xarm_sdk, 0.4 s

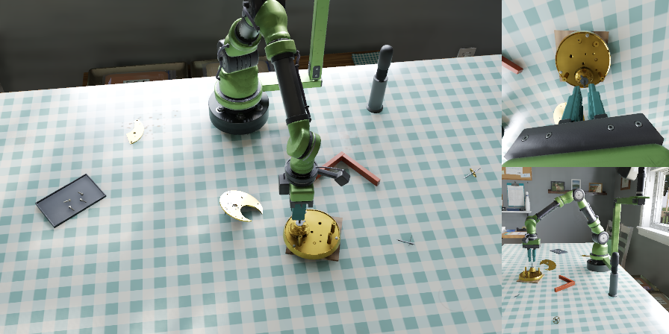R 432 93 862, 2 0 -100, 100 -8 2, 15. Camera 1229 -98 1974, -64 7 -76, 11 99 0
arm.set_servo_cartesian([432.0, 93.1, 862.5, 179.0, -0.1, 85.5])
arm.set_gripper_position(134)

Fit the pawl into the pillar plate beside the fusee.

arm.set_servo_cartesian([432.0, 92.8, 864.9, 179.1, -0.1, 85.4])
arm.set_gripper_position(143)
